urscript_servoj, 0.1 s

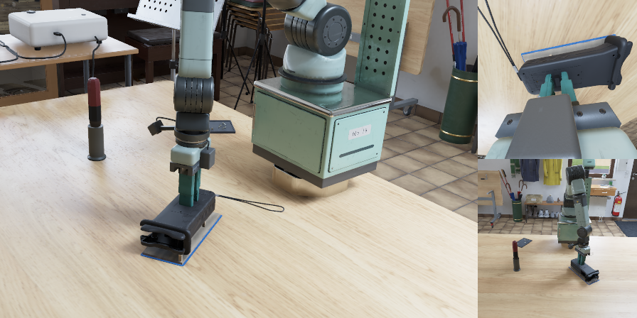R joints 4 47 15 123 -50 16 -67, 388 26 833, 1 -1 -100, 85 53 1, 18. Camera 1019 914 1405, -59 -70 -40, -78 63 6
servoj([0.0782, 0.8286, 0.2693, 2.1396, -0.8695, 0.2737, -1.1724])
rq_move(207)

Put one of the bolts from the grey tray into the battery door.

servoj([0.0840, 0.8228, 0.2764, 2.1414, -0.8659, 0.2800, -1.1765])
